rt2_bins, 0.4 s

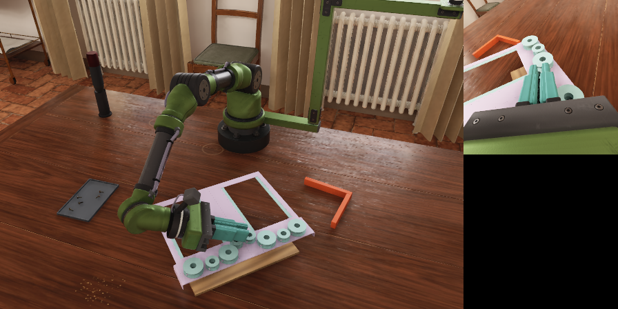R 481 163 860, -42 84 -34, 89 45 0, 7. Camera 1028 359 1478, -76 -30 -58, -35 93 -1

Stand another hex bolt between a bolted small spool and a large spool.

0 128 126 137 128 117 129 224
